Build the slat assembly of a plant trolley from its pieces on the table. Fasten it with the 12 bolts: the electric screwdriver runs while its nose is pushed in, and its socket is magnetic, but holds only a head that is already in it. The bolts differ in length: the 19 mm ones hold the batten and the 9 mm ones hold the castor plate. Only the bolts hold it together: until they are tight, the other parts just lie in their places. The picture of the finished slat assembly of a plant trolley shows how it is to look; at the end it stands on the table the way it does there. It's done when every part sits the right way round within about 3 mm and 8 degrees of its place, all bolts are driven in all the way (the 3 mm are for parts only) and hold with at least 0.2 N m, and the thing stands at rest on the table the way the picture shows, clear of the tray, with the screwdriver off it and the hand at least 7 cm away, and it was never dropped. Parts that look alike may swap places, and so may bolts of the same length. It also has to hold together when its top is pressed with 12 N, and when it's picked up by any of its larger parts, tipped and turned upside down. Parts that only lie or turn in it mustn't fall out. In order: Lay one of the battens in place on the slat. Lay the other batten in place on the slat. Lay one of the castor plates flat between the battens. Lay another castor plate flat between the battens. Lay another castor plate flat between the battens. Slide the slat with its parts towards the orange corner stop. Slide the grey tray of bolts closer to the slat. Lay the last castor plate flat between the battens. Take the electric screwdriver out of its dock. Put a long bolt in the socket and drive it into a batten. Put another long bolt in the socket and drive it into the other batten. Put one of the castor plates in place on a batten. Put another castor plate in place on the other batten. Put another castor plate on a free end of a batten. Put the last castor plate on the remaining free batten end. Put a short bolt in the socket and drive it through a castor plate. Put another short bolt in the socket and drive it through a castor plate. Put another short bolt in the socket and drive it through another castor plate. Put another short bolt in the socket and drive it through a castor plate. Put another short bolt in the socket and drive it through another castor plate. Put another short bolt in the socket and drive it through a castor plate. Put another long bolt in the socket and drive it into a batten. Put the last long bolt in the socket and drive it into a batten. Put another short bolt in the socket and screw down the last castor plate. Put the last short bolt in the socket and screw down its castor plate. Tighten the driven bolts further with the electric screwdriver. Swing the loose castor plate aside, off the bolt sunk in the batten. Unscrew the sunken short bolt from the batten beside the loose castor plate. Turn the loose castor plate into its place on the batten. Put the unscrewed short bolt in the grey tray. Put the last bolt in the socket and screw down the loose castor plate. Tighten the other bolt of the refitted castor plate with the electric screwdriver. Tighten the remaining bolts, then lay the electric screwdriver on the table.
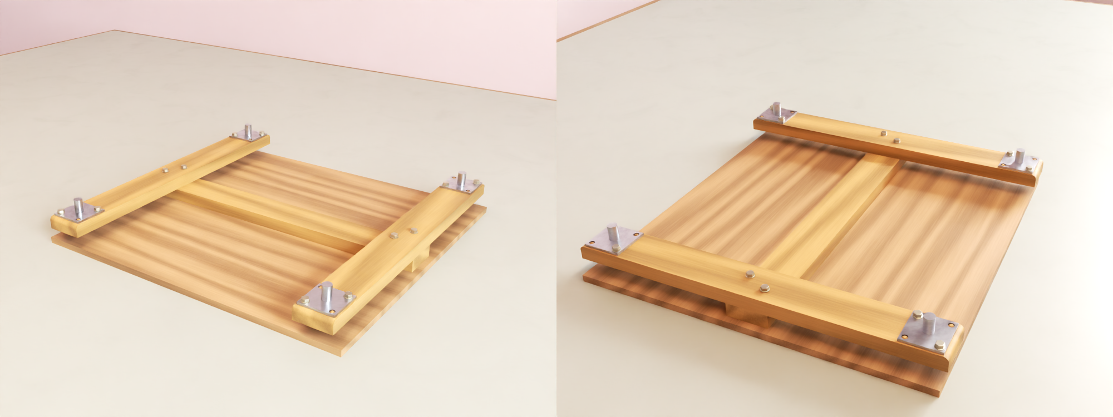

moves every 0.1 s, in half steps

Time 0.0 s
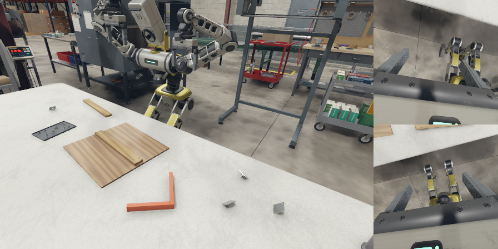C530 R413536526500600500419500559110e376515578 L501556487500600500419500559110e559528522

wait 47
R500498500 L500498500
R500490500e500490500 L500490500
R500478500e500476500 L500478500
R500464500e500462500 L500464500e500464500
R500454500e498452499 L500454500e500454500
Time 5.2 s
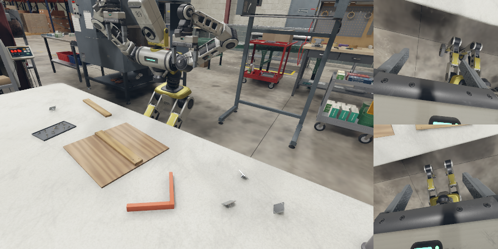C530 R413532526500600500419500559110e376510578 L501552487500600500419500559110e559523522

R500444500e498444499 L500444500e500444500
R500438500e498436499 L500438500e501436498
R500434500e494428499 L500432500e504430498
R500430500e490422496 L500430500e505424496
R500430500e484418495 L500432500e509422494
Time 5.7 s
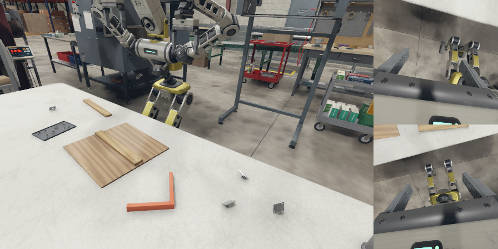C530 R413515526500600500419500559110e378495579 L501535487500600500419500559110e557508523

R500434500e477420491 L500438500e514424490
R501442498e472424485 L500444500e516426489
R501450498e468432483 L500452500e519432488
R501462498e465440481 L500462500e520442487
R501474498e465454481 L500476500e521456485
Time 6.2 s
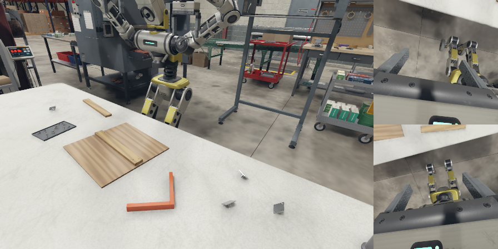C530 R413501526500600499419501559110e380481580 L501520487500600500419500559110e556494523

R501488498e468470483 L500490500e519472488
Re476482490 Le515484491
R500500500
hold
hold
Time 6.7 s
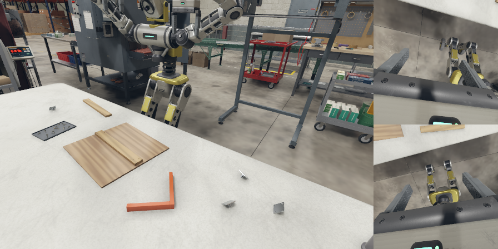C530 R413499526500600500419500559110e376478578 L501519487500600500419500559110e559491522

hold
hold
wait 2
L503500499
L505504496501498503500
L509508494501498506500
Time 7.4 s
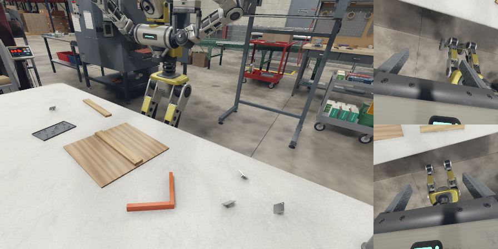C530 R413499526500600500419500559110e376478578 L502520487499600500419499558110e559491522

L511512493503496507500e512516503
L514516490502496508500
L515520488504496509500e518528502
L514526485504498512500e519534500
L512530484506498513500
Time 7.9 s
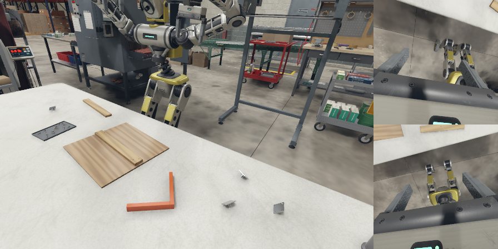C530 R413499526500600500419500559110e376478578 L505525483489599504417489555110e563498522

L511536483506498513500e518546494
L506540483505498515500
L501544484507500516500
L492548483508504514500e508554479
L483550482508508514500e502558471
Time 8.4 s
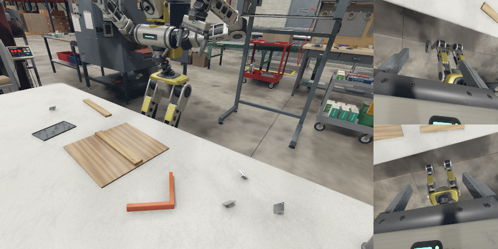C530 R413499526500600500419500559110e376478578 L506535479477597510420475554110e567512519

L474550481506510513500e497556467
L466550483504512512500e490552466
L456548487505516510500e484548462
L450546490505518508500
L444542491501518506500
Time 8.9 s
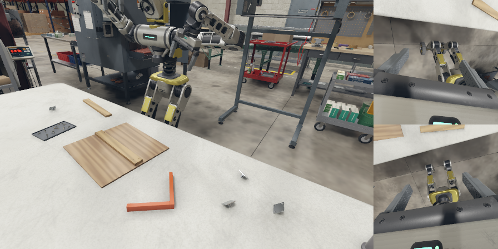C530 R413499526500600500419500559110e376478578 L494550475469593519432464563110e564525509

L440538494498522503500e467526454
L438534494497524501500e461518452
Re500500500 L437528496495524497500e458506453
L440524498491522495500
L440514498488526493500e451484453
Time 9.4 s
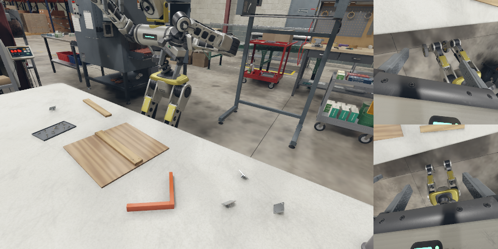C530 R413500526500600500419500559110e376478578 L482558475472593522443465575110e555531498

Re500498500 L437508496486528489500e447466453
L450514497487524487500e456468465
L465512495486518489500e462474474
L471506494486516489500e466468479
L475504494486514489500e469468486
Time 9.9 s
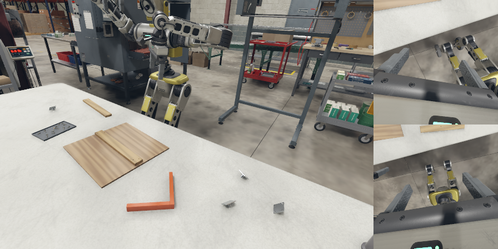C530 R413499526500600500419500559110e375477578 L468560473488598513459483589110e543522489

L482502491486512489500e472468488
L489500491487512490500e475470491
L491500492487510490500
L494500491489506491500e482478496
L495498492493504493500
